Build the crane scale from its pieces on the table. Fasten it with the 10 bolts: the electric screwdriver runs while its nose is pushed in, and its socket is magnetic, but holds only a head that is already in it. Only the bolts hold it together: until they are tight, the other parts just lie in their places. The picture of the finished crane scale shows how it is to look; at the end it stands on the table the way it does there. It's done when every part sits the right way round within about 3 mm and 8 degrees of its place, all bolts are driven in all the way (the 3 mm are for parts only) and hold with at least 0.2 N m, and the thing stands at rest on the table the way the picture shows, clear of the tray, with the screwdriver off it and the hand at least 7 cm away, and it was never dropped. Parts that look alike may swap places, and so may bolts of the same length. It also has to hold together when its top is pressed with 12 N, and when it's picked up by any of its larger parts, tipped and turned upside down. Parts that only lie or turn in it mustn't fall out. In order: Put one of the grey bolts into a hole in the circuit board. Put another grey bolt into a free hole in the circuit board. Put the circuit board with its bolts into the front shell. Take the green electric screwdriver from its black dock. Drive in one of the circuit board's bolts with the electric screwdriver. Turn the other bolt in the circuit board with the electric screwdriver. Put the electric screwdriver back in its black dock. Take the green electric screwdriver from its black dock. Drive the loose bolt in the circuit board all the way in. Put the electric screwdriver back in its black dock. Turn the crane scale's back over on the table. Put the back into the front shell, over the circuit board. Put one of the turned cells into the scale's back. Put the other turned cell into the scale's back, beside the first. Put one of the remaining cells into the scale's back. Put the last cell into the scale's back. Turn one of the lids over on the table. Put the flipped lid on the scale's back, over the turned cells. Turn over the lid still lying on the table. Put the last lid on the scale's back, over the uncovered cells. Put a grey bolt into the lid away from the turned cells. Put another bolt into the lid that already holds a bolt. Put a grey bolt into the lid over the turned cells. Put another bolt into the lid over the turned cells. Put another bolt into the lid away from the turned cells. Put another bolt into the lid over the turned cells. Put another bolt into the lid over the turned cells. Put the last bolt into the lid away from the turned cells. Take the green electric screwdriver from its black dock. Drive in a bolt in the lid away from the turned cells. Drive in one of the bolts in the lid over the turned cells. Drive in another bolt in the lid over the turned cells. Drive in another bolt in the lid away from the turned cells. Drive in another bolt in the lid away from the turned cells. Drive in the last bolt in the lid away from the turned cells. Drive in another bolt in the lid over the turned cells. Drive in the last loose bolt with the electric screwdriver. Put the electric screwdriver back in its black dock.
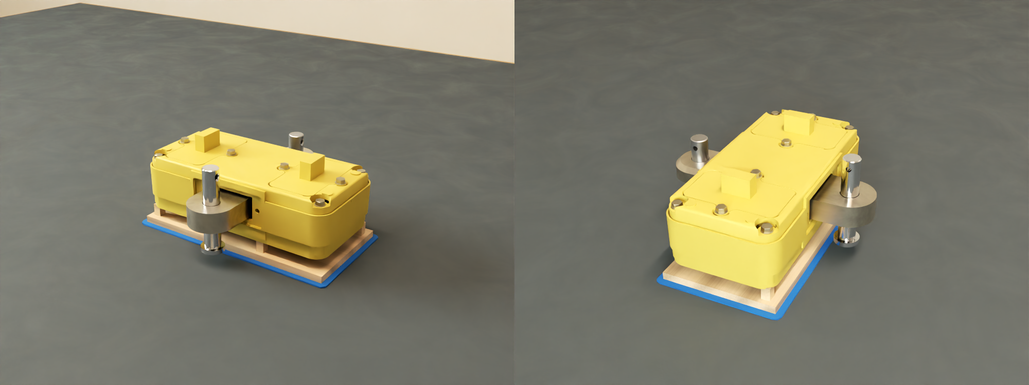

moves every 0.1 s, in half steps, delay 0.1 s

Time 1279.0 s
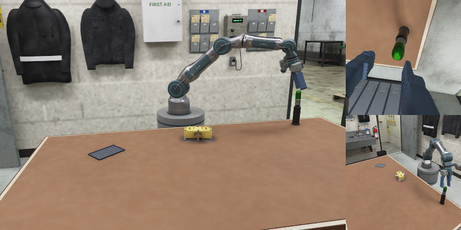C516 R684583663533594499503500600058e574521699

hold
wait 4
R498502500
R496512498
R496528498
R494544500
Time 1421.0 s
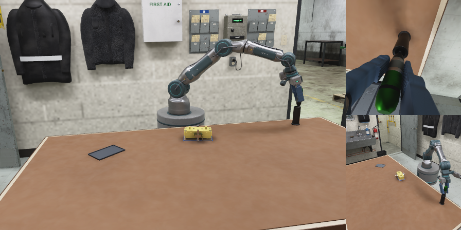C516 R684602661533595498504501600029e576524698

hold
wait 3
R498500500
R498504500
R496506502
R496506504
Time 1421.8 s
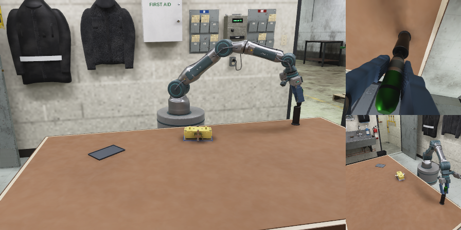C516 R684603661533594498503501600029e576524698

R498506502
R500506502
R500510500
R500514500
R500498500
hold
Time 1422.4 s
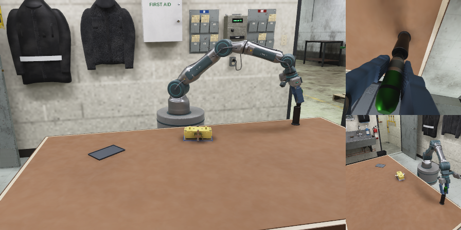C516 R684604661533594498504501600029e576524698

hold
hold
hold
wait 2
R496498502
R496498500
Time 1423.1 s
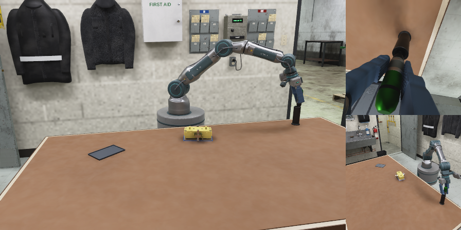C516 R684604661533594498503501600029e576524698

R498498498
R500500496
R504500498
R504500502
R504500506
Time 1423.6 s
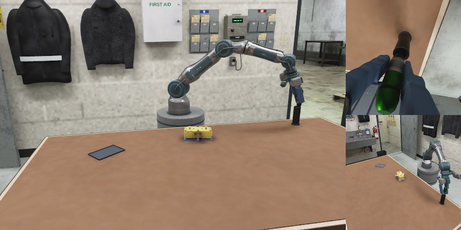C516 R684604661532595498504501600029e577525697

R504500508
R501500510
R497500510
R496500508
R494500506
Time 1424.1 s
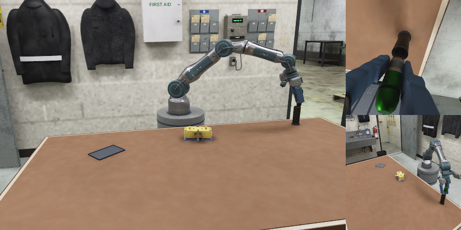C516 R685604662533594498504501600029e577524698

R492498502
R492500500
R494500496
R496500494500500502500
R498500494
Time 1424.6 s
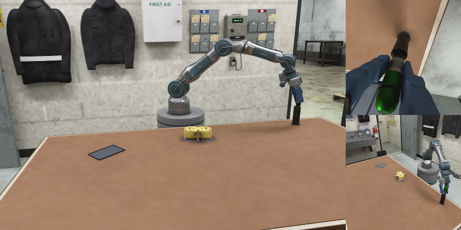C516 R684604661533594498503501600029e576524698

R502500496
R504500498
R504500500
R504500502
R506500504
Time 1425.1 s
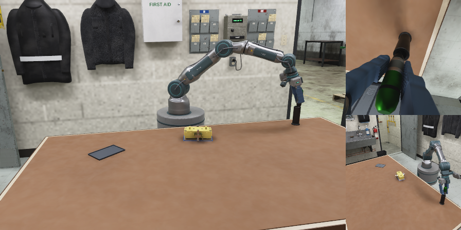C516 R684604661532595498504501600029e577525697

R504498508
R503498510
R499498510
hold
R496500504
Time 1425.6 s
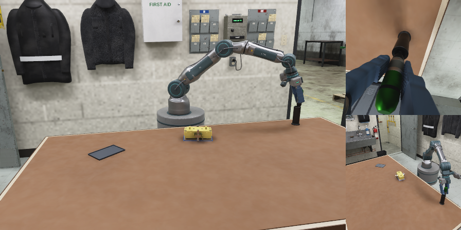C516 R685604661532595498504501600029e577525698

R496500500
hold
hold
R496500500
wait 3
R496502500
R496504500
R496508500
R496510500
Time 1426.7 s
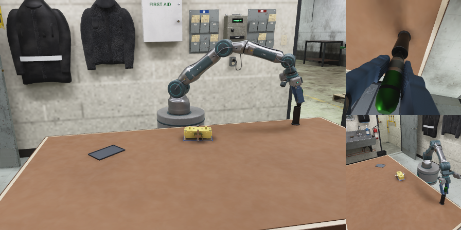C516 R685604662533594498503501600029e577524698

R496514502
R496516502
R498496500500500500500
hold
R498496500500500502500
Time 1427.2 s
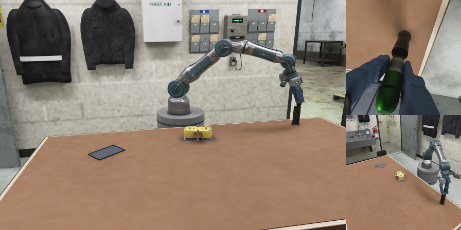C516 R685604662534594498503501600029e576524698

hold
R498496502500500500500
hold
hold
hold
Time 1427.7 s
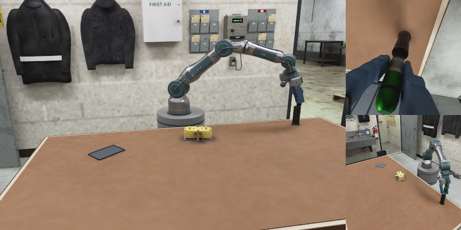C516 R685604661533594498503501600029e577524698

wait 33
R496496502
hold
R494494502
R494492502500500502500
R494492502
R494494502
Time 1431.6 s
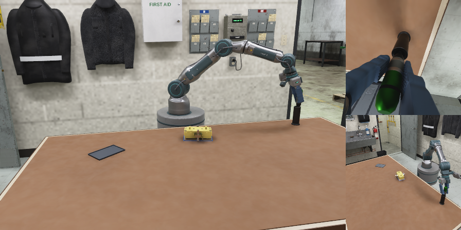C516 R684603661532595498503501600029e576524698

R492496504
hold
R496496502
hold
hold
hold
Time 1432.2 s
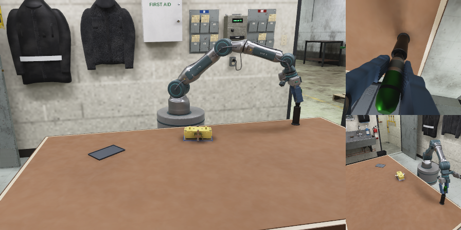C516 R683603662532595498503501600029e575523698

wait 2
R498498502
R498502502
R498504502
R498504502
R498504500
R498504500
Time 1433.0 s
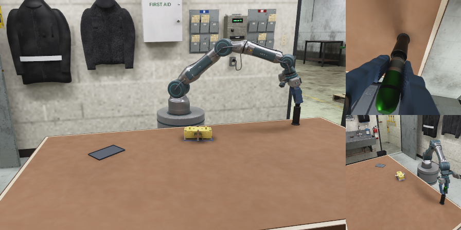C516 R683605662532595498503501600029e576523698

R498504500
R498502502
R498500502
hold
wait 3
R500498500500500498528
